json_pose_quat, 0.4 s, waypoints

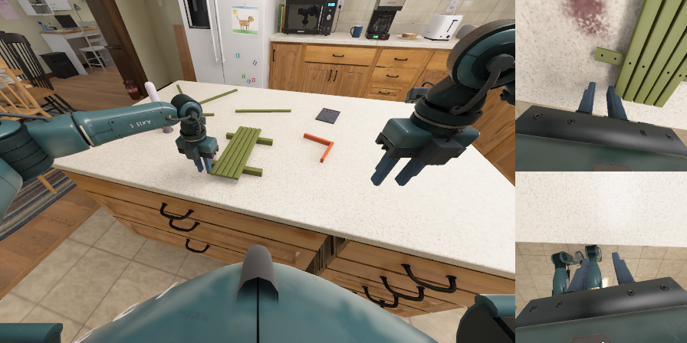R 345 -265 188, 0 0 -100, 0 -100 0, 40. L 528 179 39, 0 0 -100, -25 -97 0, 22. Base. Head 0 45. Camera 111 0 442, 71 0 -71, 0 -100 0
{"right": {"position": [0.345, -0.265, 0.188], "rotation": [0.001, -1.000, 0.001, -0.002], "gripper": 0.040}, "left": {"position": [0.528, 0.179, 0.039], "rotation": [0.002, 0.992, -0.126, 0.002], "gripper": 0.022}, "base": [0.000, 0.000, 0.000], "head": [0.001, 0.784]}

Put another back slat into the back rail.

{"right": {"position": [0.346, -0.265, 0.188], "rotation": [0.002, -1.000, 0.001, -0.001]}, "left": {"position": [0.529, 0.184, 0.045]}, "head": [-0.001, 0.784]}
